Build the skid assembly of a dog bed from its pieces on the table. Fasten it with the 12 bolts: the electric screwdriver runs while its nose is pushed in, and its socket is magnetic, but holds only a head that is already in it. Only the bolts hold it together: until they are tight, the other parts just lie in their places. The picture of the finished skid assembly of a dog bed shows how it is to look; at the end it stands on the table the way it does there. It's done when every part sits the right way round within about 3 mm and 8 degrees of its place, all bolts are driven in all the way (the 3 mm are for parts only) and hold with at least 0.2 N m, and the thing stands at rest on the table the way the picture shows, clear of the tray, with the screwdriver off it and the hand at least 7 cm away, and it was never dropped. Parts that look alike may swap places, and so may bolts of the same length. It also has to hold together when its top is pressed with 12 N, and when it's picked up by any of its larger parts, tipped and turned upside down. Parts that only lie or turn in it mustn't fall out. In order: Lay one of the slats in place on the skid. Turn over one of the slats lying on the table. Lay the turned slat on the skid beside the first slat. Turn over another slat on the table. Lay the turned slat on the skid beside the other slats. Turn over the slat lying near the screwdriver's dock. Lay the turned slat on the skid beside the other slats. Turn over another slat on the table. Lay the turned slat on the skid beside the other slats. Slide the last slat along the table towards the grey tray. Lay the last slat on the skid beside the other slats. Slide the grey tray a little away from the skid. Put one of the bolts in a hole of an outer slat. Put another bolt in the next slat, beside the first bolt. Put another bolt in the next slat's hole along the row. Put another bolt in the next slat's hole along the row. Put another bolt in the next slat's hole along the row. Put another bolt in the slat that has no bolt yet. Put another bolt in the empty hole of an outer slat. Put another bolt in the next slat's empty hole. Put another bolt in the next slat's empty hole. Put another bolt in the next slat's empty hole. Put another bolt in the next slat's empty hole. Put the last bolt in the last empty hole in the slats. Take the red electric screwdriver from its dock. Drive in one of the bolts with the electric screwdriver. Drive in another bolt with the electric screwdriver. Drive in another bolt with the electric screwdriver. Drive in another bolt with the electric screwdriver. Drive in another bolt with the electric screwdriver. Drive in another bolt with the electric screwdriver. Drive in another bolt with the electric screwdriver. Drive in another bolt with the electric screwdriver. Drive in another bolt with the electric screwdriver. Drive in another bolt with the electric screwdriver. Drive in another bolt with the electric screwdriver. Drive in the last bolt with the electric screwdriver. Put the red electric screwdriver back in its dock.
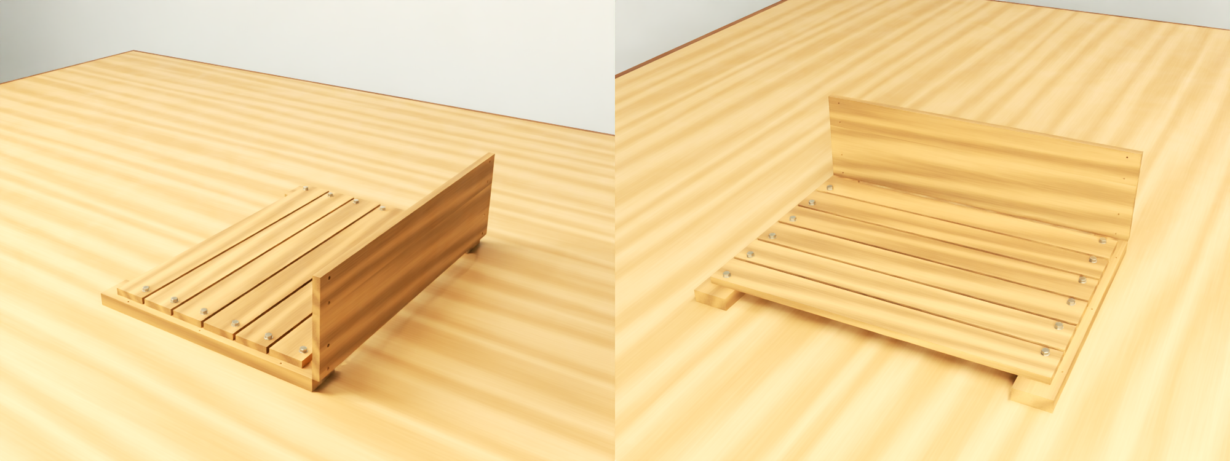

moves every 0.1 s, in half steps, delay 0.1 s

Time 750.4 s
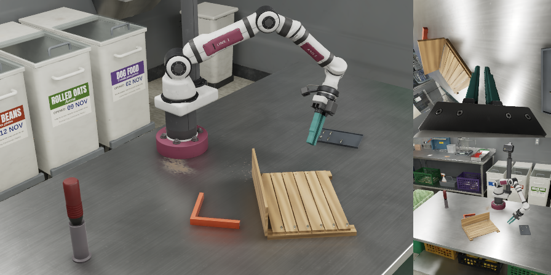C527 R576729678466579449564559549010

R531500527500530475500
R533500528500530475500
R533500528500530475500
R531500527502532476500
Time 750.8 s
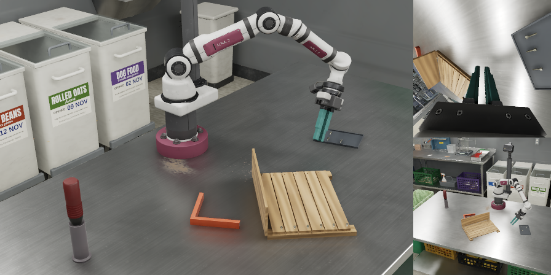C527 R583728684471584455583546532010

R531500527503532474500
R532500525504532477500
R533500528504532477500
R533500528504532477500
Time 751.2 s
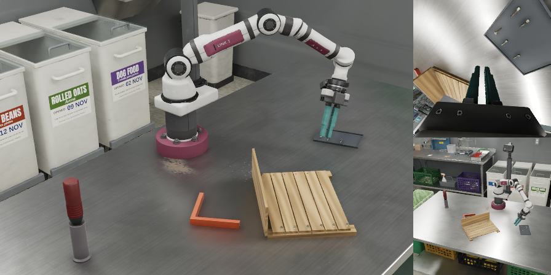C527 R589728689476590462595530511010

R533498528505534480500
R533498528506534481500
R531498527505534480500
R531498527505534480500
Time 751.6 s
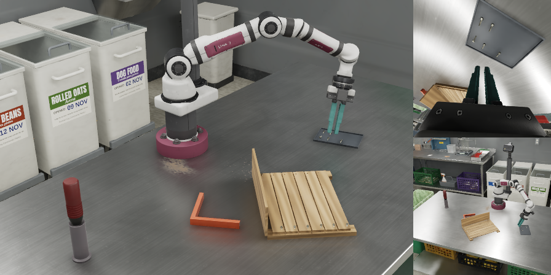C527 R596728695481594470598516488010

R533498528506534481500
R533500523508530482500
R528504520509528484500
R516516509506518490500
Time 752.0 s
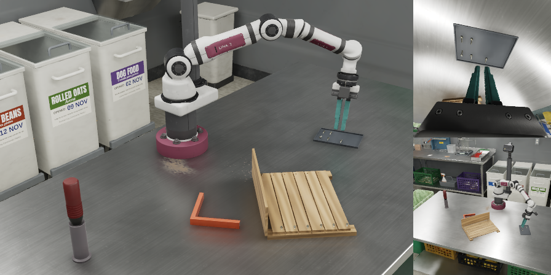C527 R602727700488597478593504464010

R506526501
R501522498501502498500
hold
hold
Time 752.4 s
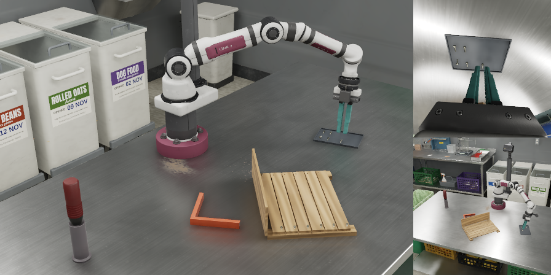C527 R604731701490598481590501457010

hold
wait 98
R498502499
R499510497
R498518495
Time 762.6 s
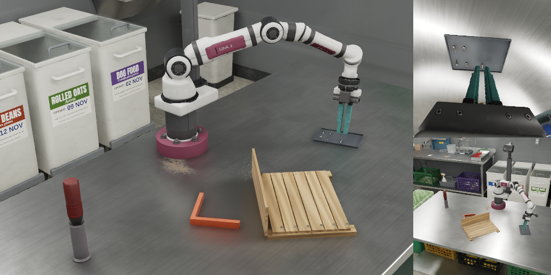C527 R604732701490598481590500456010

R497526494
R497528494500498500500
R498524496
R501516498500500500490
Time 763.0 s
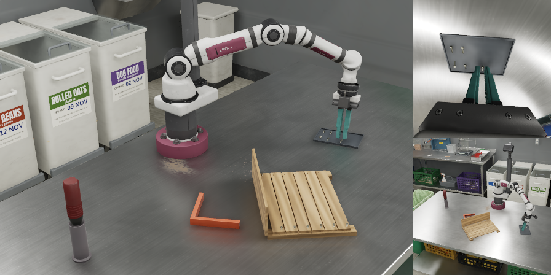C527 R603737700490598481590501457010

hold
hold
hold
hold
